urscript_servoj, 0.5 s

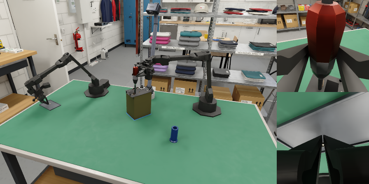R joints -37 37 78 0 93 0, 380 -715 786, -37 28 -88, -61 -79 0, 2. L joints 79 11 85 -74 54 -93, 321 -16 1082, 88 -39 -28, -40 -92 2, 33. Camera 1341 318 1507, -85 -26 -45, -29 96 0
servoj([-0.6538, 0.6383, 1.3693, 0.0008, 1.6209, 0.0068]) # right
rq_move(249) # right
servoj([1.3712, 0.1929, 1.4835, -1.2948, 0.9482, -1.6264]) # left
rq_move(129) # left

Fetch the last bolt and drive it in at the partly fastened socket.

servoj([-0.6538, 0.6851, 1.3356, -0.0014, 1.6600, 0.0083]) # right
rq_move(255) # right
rq_move(168) # left
